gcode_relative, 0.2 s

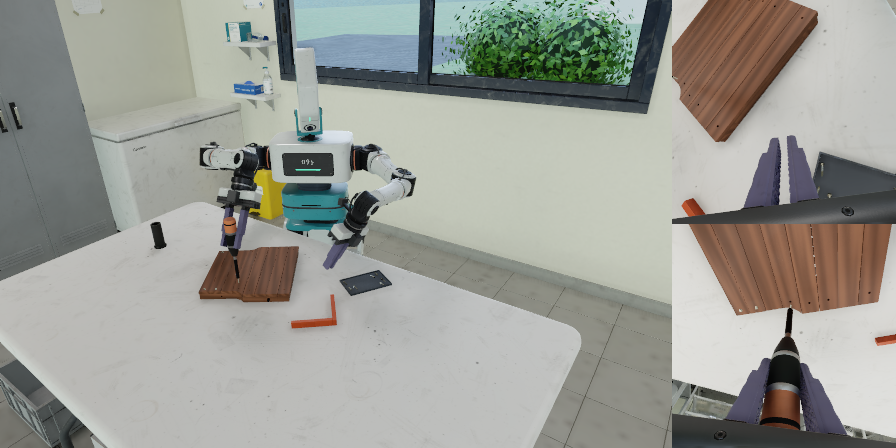R 687 -140 198, 52 -14 -84, 25 97 0, 36. L 594 144 81, -7 -49 -87, -79 56 -25, 10. Base. Camera 1914 384 875, -89 -14 -44, -14 99 -4

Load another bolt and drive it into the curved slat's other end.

T1 G91 G1 X2.7 Y-1.4 Z-8.4 A0.1 B0.0 C-0.6 S0.0
T2 G91 G1 X12.0 Y41.0 Z-5.1 A10.1 B-4.5 C-3.9 S9.9
